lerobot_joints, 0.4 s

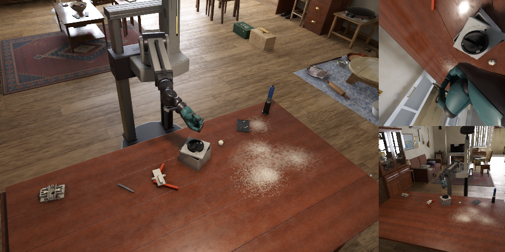R joints 15 82 23 67 -42 106, 737 -49 1059, 88 38 28, 23 16 -96, 0, tips 18 41 103, 20 54 103, 7 33 75, -8 29 68, -17 31 60. Torso joints 678. Base. Camera 1560 -610 1919, -65 38 -66, 48 88 3
{"j1.pos": 15.3, "j2.pos": 82.3, "j3.pos": 22.6, "j4.pos": 67.4, "j5.pos": -41.8, "j6.pos": 105.6, "grip.pos": 0, "thumb_x.pos": 18.2, "thumb_y.pos": 41.0, "thumb_z.pos": 103.4, "index_x.pos": 19.6, "index_y.pos": 53.7, "index_z.pos": 102.7, "middle_x.pos": 6.8, "middle_y.pos": 32.5, "middle_z.pos": 75.3, "ring_x.pos": -7.8, "ring_y.pos": 29.4, "ring_z.pos": 67.7, "little_x.pos": -17.1, "little_y.pos": 30.6, "little_z.pos": 60.5, "t1.pos": 677.9, "forward.pos": 0.0, "left.pos": 0.0, "turn_left.pos": 0.0}

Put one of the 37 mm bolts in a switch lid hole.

{"j1.pos": 16.4, "j2.pos": 81.2, "j3.pos": 24.9, "j4.pos": 70.6, "j5.pos": -41.8, "j6.pos": 107.5, "grip.pos": 0, "thumb_x.pos": 18.8, "thumb_y.pos": 43.5, "thumb_z.pos": 101.4, "index_x.pos": 20.5, "index_y.pos": 51.6, "index_z.pos": 101.3, "middle_x.pos": 6.8, "middle_y.pos": 32.6, "middle_z.pos": 74.7, "ring_x.pos": -8.2, "ring_y.pos": 29.4, "ring_z.pos": 66.2, "little_x.pos": -16.2, "little_y.pos": 30.8, "little_z.pos": 61.6, "t1.pos": 677.9, "forward.pos": 0.0, "left.pos": 0.0, "turn_left.pos": 0.0}
